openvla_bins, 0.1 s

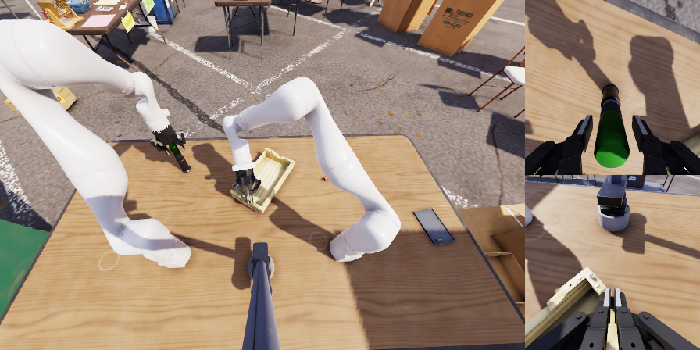R -58 98 808, 15 96 24, -98 18 -12, 5. L -400 -118 854, 2 53 84, 93 -33 18, 55. Camera 1573, 0 -54 -84

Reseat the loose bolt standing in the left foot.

128 128 128 128 128 128 23 128 124 121 128 128 128 165
